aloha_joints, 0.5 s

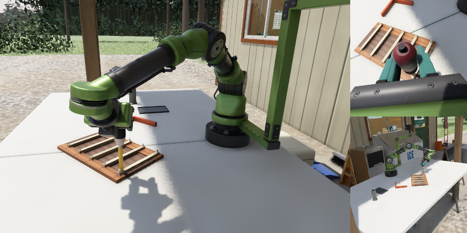R joints -51 58 -25 57 -73 143 -102, 392 182 152, -23 -81 -55, -96 28 0, 35. Camera 393 787 382, -22 -92 -33, -97 22 2
[-0.888, 1.015, -0.443, 0.999, -1.271, 2.493, -1.772, 0.37]

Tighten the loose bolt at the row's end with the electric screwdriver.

[-0.886, 1.018, -0.439, 1.004, -1.263, 2.479, -1.755, 0.27]
